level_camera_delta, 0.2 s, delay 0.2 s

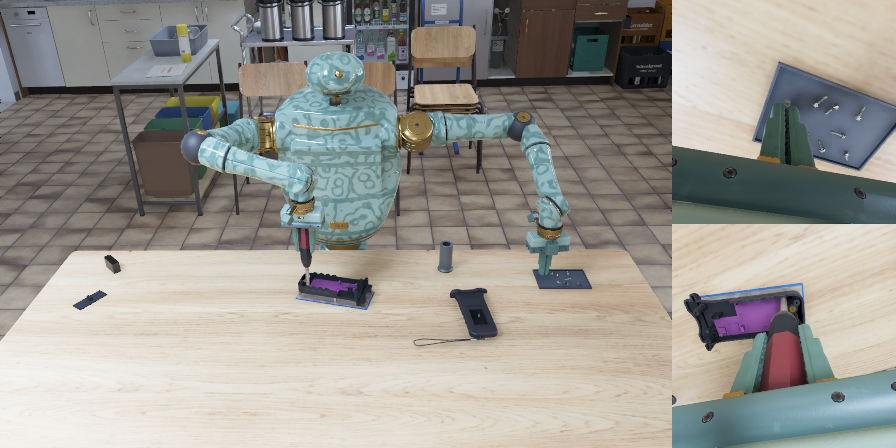R -120 904 1511, 0 100 3, -98 0 20, 30. L 567 1047 1572, 0 100 0, 100 0 6, 2. Base. Camera 1078, -2 48 87, 100 4 0

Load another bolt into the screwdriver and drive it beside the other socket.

R500499500500500500470 L462473495501546513499 B500500500
